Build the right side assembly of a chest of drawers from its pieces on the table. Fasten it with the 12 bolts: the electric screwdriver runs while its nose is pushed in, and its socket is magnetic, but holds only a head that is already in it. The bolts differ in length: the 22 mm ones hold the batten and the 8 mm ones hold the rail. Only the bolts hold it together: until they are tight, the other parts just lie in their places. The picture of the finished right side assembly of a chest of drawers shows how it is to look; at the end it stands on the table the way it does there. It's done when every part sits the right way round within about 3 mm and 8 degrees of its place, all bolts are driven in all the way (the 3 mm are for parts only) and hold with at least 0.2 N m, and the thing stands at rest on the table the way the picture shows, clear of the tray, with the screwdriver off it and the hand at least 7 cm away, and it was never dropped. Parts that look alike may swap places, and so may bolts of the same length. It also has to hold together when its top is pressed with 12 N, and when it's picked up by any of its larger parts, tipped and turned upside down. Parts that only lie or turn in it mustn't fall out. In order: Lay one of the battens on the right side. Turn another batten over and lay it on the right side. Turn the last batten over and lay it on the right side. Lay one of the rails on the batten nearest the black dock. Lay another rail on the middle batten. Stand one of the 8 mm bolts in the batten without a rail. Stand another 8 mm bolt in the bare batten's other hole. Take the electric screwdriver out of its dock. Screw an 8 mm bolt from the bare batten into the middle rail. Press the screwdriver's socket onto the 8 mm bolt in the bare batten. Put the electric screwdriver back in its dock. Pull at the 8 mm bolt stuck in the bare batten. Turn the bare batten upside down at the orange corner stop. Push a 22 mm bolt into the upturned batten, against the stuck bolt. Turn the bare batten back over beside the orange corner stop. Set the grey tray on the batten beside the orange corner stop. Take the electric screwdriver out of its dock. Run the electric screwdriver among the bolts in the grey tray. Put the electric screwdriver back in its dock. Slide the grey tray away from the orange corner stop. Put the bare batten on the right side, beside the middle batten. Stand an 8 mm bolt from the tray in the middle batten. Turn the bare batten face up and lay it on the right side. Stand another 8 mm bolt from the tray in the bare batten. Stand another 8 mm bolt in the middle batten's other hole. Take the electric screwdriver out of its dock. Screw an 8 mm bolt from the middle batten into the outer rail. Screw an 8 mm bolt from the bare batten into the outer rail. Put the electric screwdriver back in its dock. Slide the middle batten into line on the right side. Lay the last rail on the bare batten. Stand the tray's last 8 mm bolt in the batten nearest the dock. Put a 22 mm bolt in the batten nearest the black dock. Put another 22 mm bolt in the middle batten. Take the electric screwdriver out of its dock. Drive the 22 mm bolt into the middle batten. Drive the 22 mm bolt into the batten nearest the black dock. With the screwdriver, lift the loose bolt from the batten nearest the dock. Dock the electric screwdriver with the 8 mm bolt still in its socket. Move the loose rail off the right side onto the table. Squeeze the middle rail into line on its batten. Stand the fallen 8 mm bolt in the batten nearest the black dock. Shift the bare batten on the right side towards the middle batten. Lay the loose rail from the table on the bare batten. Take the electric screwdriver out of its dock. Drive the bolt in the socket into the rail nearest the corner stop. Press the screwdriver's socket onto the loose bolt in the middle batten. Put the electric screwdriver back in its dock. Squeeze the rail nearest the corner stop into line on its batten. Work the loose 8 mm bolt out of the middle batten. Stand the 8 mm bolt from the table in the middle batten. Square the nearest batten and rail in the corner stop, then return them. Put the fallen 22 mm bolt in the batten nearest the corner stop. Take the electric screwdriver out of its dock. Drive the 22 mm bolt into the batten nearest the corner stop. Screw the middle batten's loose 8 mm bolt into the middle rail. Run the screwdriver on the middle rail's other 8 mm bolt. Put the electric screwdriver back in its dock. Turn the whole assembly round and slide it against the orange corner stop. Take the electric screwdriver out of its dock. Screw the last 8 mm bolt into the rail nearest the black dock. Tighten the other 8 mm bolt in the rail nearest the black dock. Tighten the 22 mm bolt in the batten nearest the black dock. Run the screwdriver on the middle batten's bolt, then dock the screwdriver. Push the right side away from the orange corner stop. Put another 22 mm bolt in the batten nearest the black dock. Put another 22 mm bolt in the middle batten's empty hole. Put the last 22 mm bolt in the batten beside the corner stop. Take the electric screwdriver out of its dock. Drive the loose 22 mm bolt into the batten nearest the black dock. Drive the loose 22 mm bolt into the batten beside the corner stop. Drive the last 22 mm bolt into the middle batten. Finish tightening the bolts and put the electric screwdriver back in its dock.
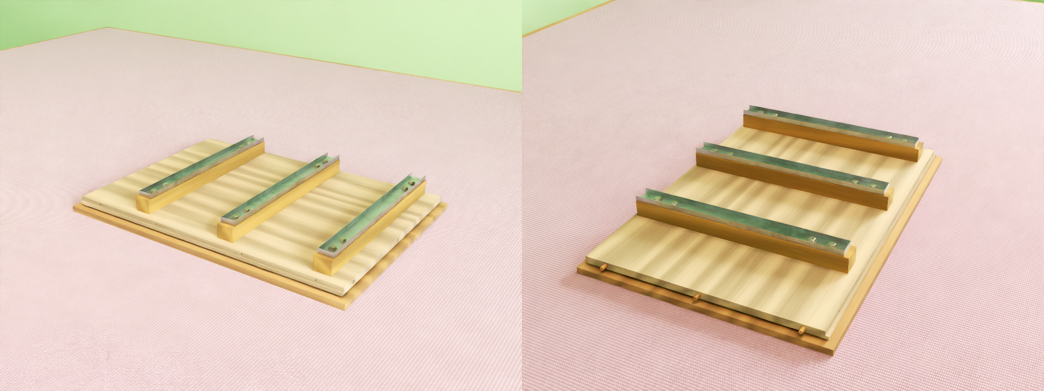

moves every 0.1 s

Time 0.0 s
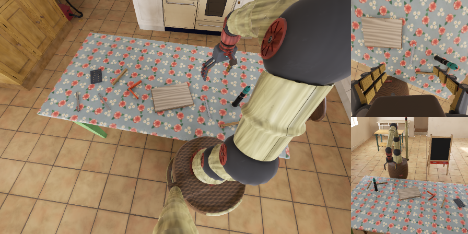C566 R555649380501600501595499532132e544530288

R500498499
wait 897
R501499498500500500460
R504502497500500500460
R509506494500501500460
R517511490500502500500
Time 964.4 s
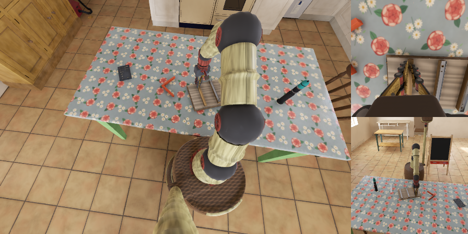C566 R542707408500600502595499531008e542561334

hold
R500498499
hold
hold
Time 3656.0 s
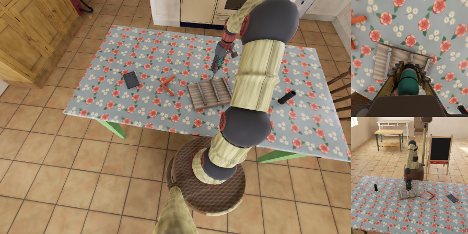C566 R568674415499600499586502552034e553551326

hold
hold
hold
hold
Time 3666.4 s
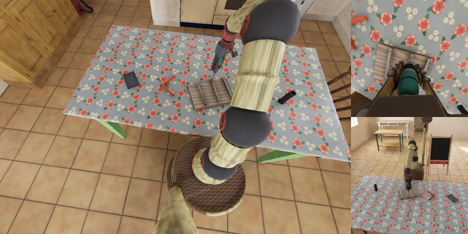C566 R568673415499600499586502552034e553550326

R498489501
R498489503
R499489504
R499490505
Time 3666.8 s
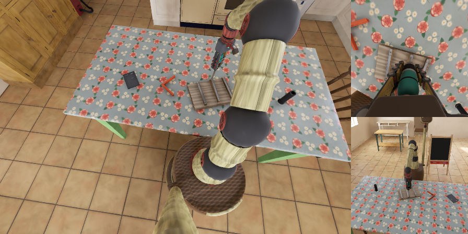C566 R567669417499600499586501552034e552550326

R499491505
R498493503
R498495501
hold
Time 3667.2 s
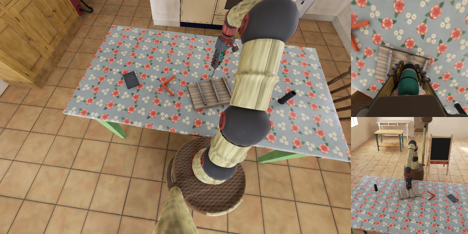C566 R567668418499600499586502552034e552550327

hold
hold
hold
hold
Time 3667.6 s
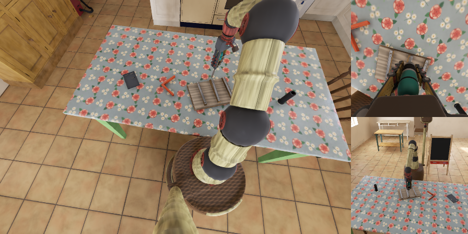C566 R567668418499600499586502552034e552550327

hold
hold
hold
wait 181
R500494498
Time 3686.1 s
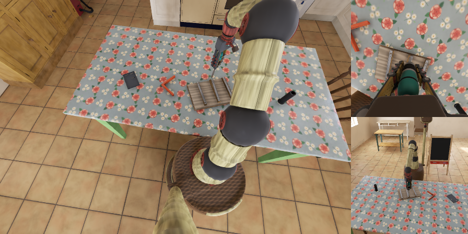C566 R567668418499600499586502552034e552550327

R501490498
R507486496500503500500
R514484493500507500500
R523484490500512500500
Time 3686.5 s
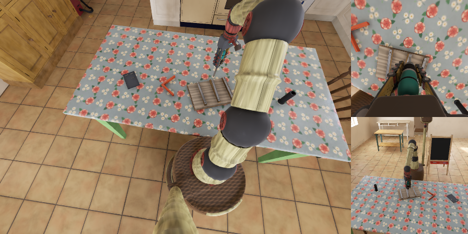C567 R570664417499600499588502547034e553548324

R532484487500517500500
R540486485500521500500
R545488484500523500500
R547491482500524499500
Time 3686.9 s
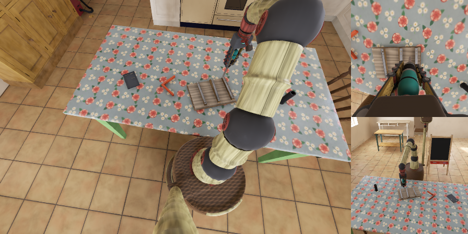C566 R587659412498600500598502520034e559546320

R547491482500524499500
R545491481500524499500
R544490482500524499500
R545490483500524499500
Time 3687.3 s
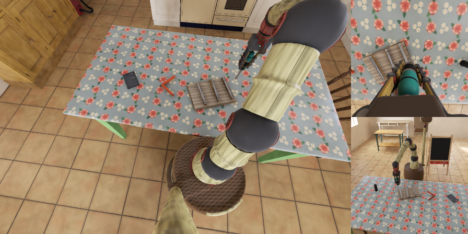C566 R604657405498600501599502489034e566545316

R546490483500524500500
R546491483500524500500
R547492483500524499500
R546491483500523499500
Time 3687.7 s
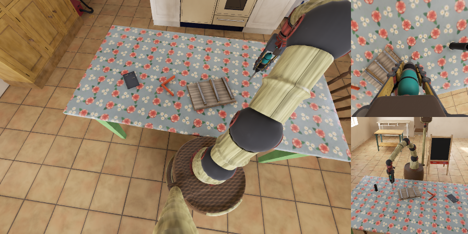C566 R627653398498600502587503450034e574546314

R545491482500523499500
R545490482500524499500
R546491482500524499500
R547491483500524499500
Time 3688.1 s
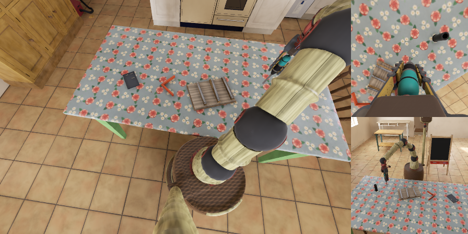C566 R644651391499600502568503426034e583549313

R547491483500524500500
R546491484500523500500
R544491483500521499500
R541493483500517499500
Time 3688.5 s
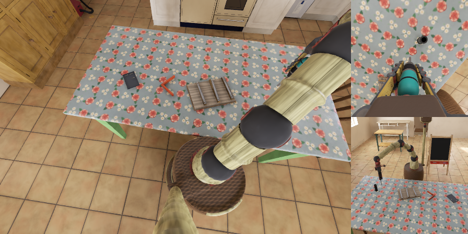C566 R666648384499600503535503406034e592553312

R538494484500512499500
R534497486500508499500
R531500489
R526501492500501499500
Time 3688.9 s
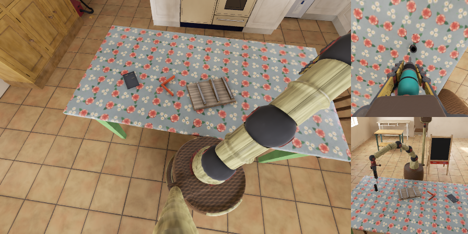C566 R682648379500600503522503403034e601559312

R522500492
R515499493
R510497495
R505497497
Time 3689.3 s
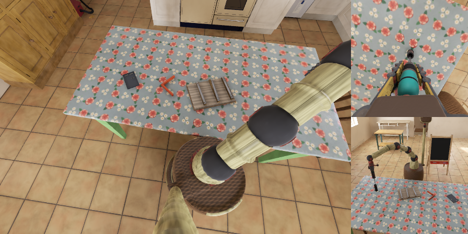C566 R689649376500600502522502403034e605562312

hold
hold
hold
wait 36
R500498498
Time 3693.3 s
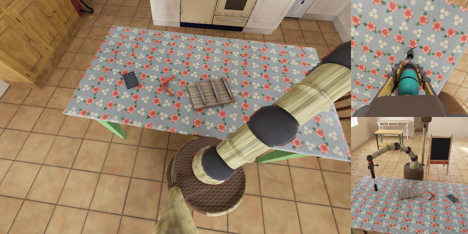C566 R690649376500600502522502403034e606563312

R500500498
R500504498
R499508499
R499515499
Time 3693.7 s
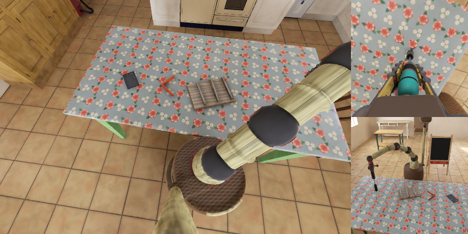C566 R690652376500600502522502403034e607564313

R499520498
R499525498
R500526498
R499525499
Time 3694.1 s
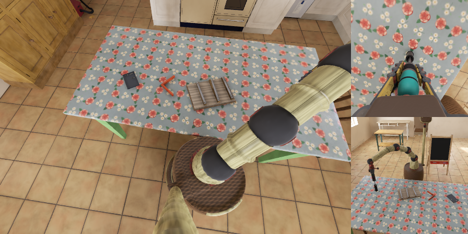C566 R690663376500600502522502403034e608567314

R499521499
R498518499
R498517498
R498514499
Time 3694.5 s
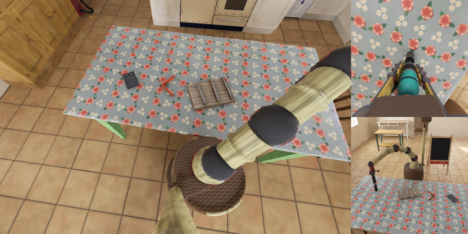C566 R690672376500600502522502403034e609570315

R499512499
R499510499
R499509498
R500505498
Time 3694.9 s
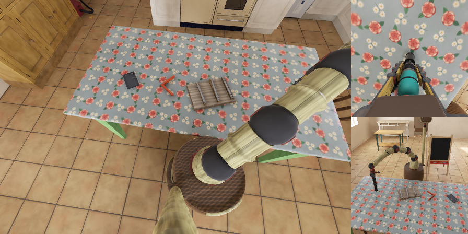C566 R690679376500600502522502403034e610572316

R500503497
R500502498
R499501498
hold
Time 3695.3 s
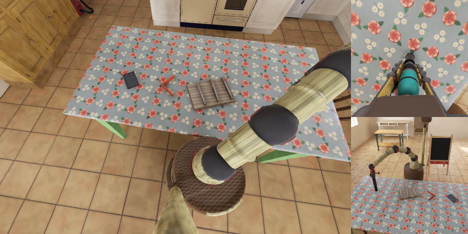C566 R690681376501600503522503403034e611573316

R498499498
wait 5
R498500498500500500518
hold
hold
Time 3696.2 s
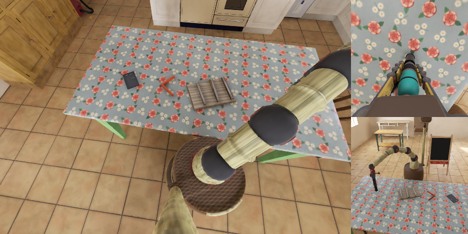C566 R690681376501600503522503403036e611572316

R498499497
hold
hold
R500497499
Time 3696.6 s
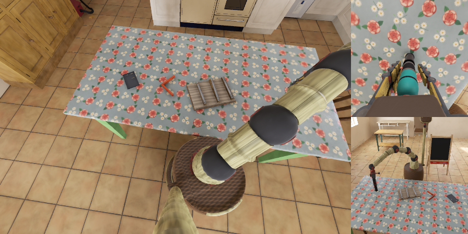C566 R690681376501600503522502403052e611573316

R499493499
R499487499
R499478499
R499470499
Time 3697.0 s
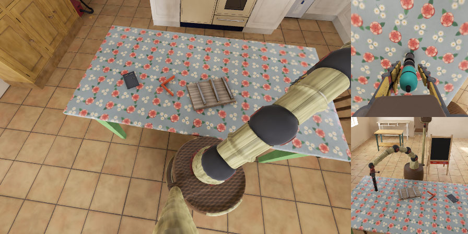C566 R690675376501600503522503403052e610571315

R499463499
R499459498
R499456499
R499457500
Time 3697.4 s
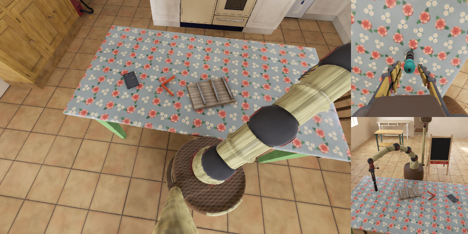C566 R690658376501600503522503403052e607565313

R499463500
R500470499
R501479498
R500487498
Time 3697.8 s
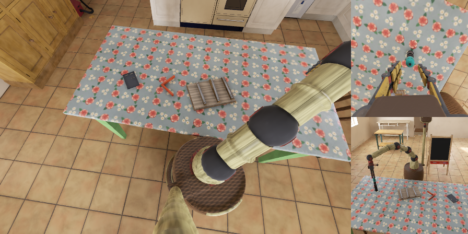C566 R690647376501600503522503403052e606562312

R499494498
hold
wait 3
R498498499500500500484
R493498500500498500500
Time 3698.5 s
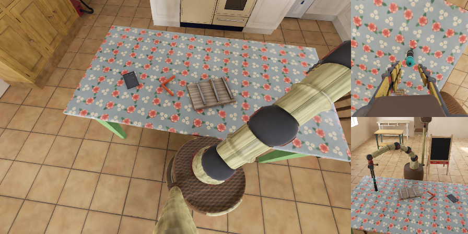C566 R690646376501600503522502403052e606562312

R485497502500496500500
R475495504501493500500
R465493506501490501500
R457491507501488501500
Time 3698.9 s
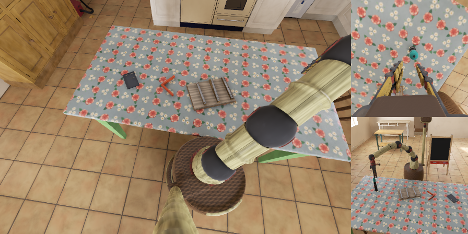C566 R682646378500600503530503405041e599557311

R452493508502486501500
R449497510502485501500
R448503510501485501500
R448509510501485502500
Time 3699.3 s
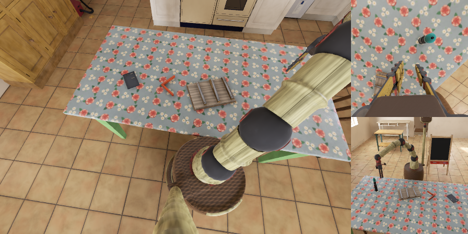C566 R662644383499600505549505413036e588548309

R449513510502484502500
R450515509502484502500
R451517508501485502500
R452519509501485502500
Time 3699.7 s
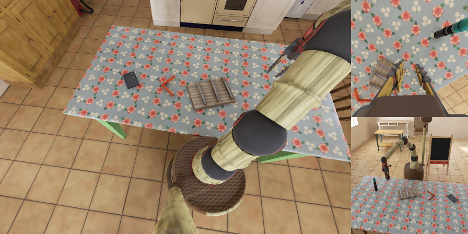C566 R638652388496600506569507428036e579545308

R452520510501485502500
R451519511502485502500
R451518511502485502500
R452517509501484502500
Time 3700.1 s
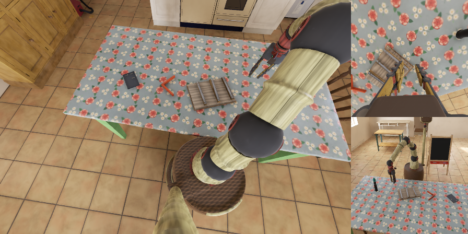C566 R618661393492600506584510446036e572544310

R452518508501484502500
R451518509501485502500
R451517510501485502500
R451517511501485502500
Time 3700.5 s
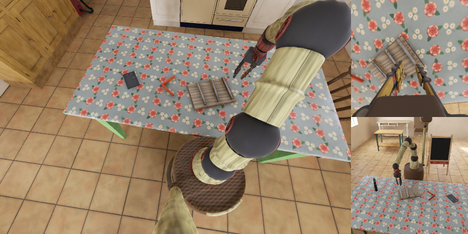C566 R597670397489599505594512467036e566545314

R451518510501485502500
R451519510501485503500
R452520511501485503500
R452519511501485502500
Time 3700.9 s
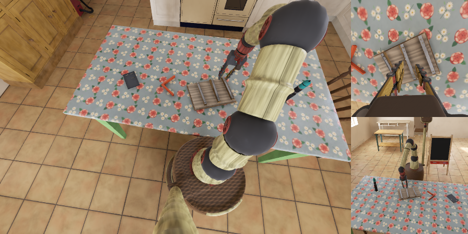C566 R577679402486599502598514489036e560549320

R451518511500485502500
R452518510500485502500
R454519509501485503500
R459519508501487502500
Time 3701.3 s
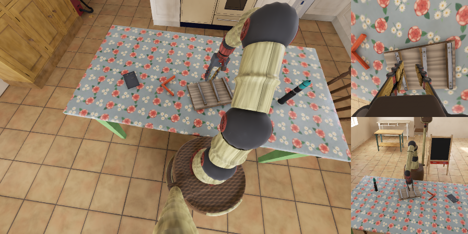C566 R556687407483599498598517511036e553553327

R467519506500490502500
R477517504500493502500
R486515502501496501500
R493511500
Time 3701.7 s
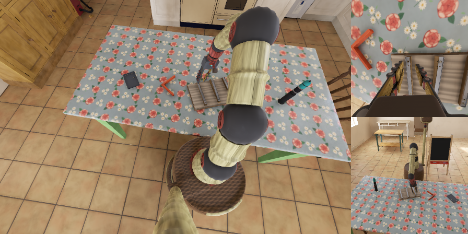C567 R546696409482598496596518522036e549558333

R497507499
hold
R500499499
hold
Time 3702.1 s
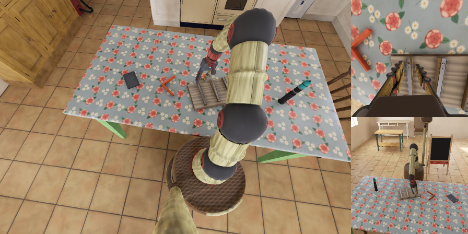C566 R545698409482598497596518522036e549559334

R499499499
hold
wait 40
R500498499500500500494
R499499499
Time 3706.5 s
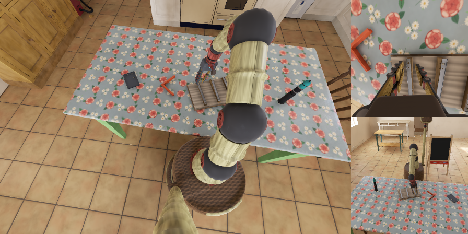C566 R545698409482598497596518522036e549559334

R499501499
R498503499500500500504
R498504499
R498505499
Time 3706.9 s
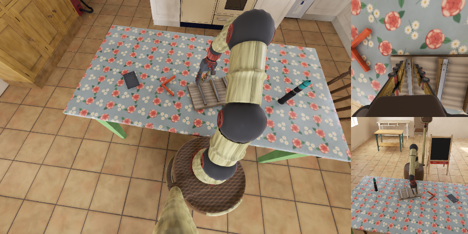C566 R544700409482598496596518522030e549560335

R498506499
R498506499
R498505499
R498504499
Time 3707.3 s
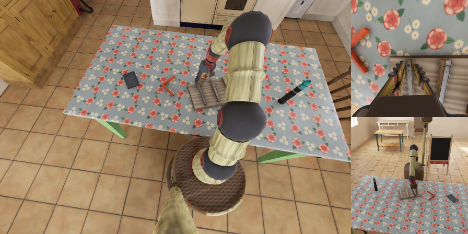C566 R544703409482598496596518522030e549562336

R499503499
R499502499
R499501499
hold
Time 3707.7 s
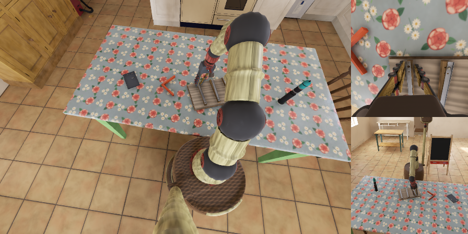C566 R543705410482598496596518522030e549563337

R499499499
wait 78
R500499498500500500484
hold
hold
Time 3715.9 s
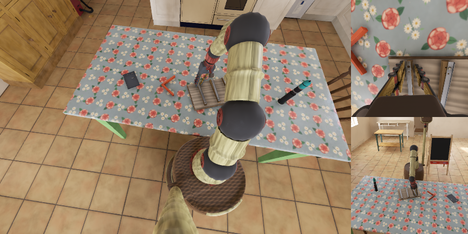C566 R543705409482598496596518522028e549563337

hold
hold
R499498499
hold
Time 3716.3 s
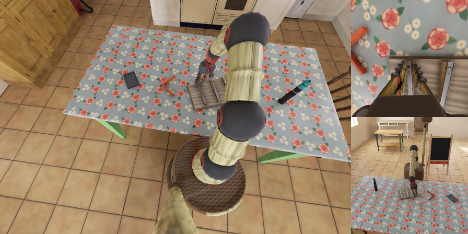C566 R543705409482598496596518522020e549563337

hold
R499498499500500500504
hold
hold
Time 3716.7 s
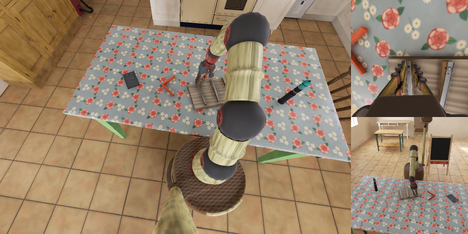C566 R543705409482598496596518523020e548563337

hold
hold
hold
hold
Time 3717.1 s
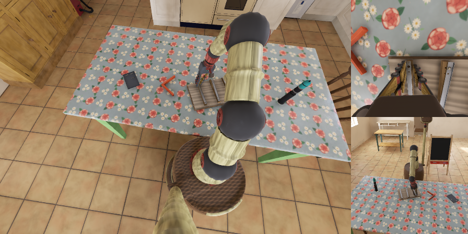C566 R543705409482598496596518523020e548563337

hold
hold
hold
hold
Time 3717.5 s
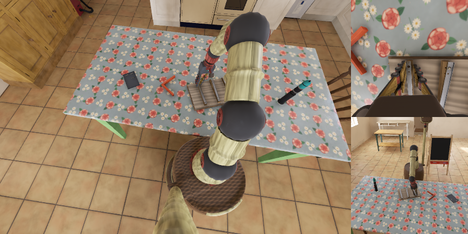C566 R543705409482598496596518523020e548563337

hold
hold
hold
hold
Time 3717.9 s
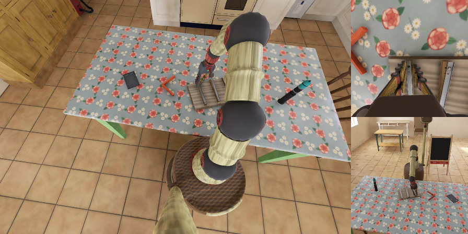C566 R543705409482598496596518523020e548563337

hold
hold
hold
hold
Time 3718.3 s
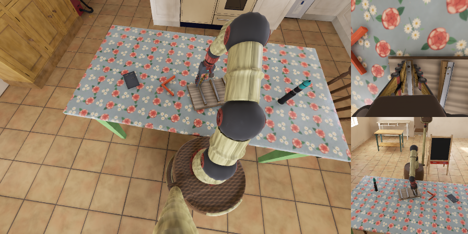C566 R543705409482598496596518523020e548563337

hold
hold
hold
hold
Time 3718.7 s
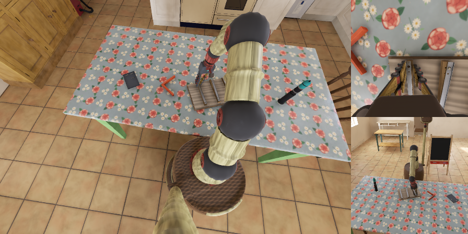C566 R543705409482598496596518523020e548563337

hold
hold
hold
hold
